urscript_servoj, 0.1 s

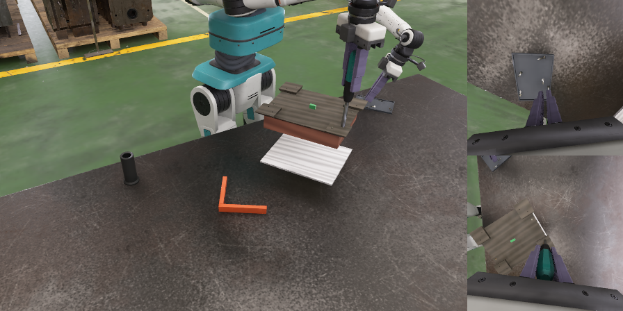R joints 99 26 -85 56 -87 100 -34, 599 -218 322, 1 2 -100, 91 -42 0, 27. L joints 57 39 -70 70 -94 91 57, 452 254 44, -32 -19 -93, 51 -86 0, 8. Torso joints 409. Base. Camera 1045 -1125 802, -56 58 -59, 72 69 0
servoj([1.7289, 0.4482, -1.4910, 0.9777, -1.5206, 1.7536, -0.5977]) # right
rq_move(202) # right
servoj([1.0036, 0.6882, -1.2210, 1.2131, -1.6420, 1.5960, 0.9977]) # left
rq_move(239) # left
set_torso([0.409])
set_base([0.000, 0.000, 0.0000])

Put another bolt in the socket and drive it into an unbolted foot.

servoj([1.7306, 0.4505, -1.4909, 0.9841, -1.5231, 1.7518, -0.5943]) # right
rq_move(255) # right
rq_move(237) # left
set_base([0.000, 0.000, -0.0004])
